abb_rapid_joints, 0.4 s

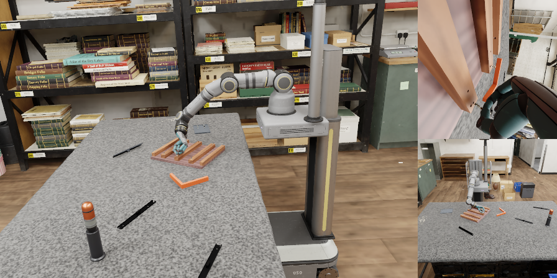R joints -1 81 -11 52 -102 -73 -13, 609 126 47, 59 48 -64, -63 77 0, 0, tips 15 34 90, 16 44 92, 5 37 58. Torso joints 595. Base. Camera 411 1739 743, 2 -93 -36, -100 1 -6
MoveAbsJ [-0.7,81.3,-10.7,52.4,-102.0,-72.7,-13.3], vmax, fine, tool0;
g_MoveTo 0.0;
Set_thumb [14.8,33.8,90.3];
Set_index [15.9,44.2,91.5];
Set_middle [5.4,36.9,58.0];
Set_torso [595.4];
Set_base [0.0,0.0,0.0];

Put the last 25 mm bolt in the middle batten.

MoveAbsJ [-0.6,81.9,-10.7,51.8,-102.0,-72.7,-13.3], vmax, fine, tool0;
Set_thumb [15.3,35.3,89.8];
Set_index [16.8,42.2,89.9];
Set_middle [5.4,37.0,57.9];
